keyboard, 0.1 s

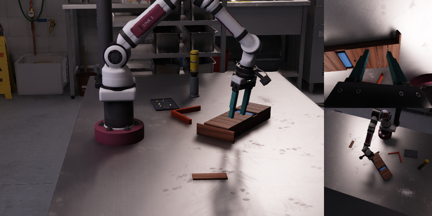R 253 536 1631, -13 98 14, -78 -1 -63, 46. Camera 621, 0 30 95, 100 1 0

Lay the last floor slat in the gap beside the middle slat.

> a6 f1 s22 k1 e9
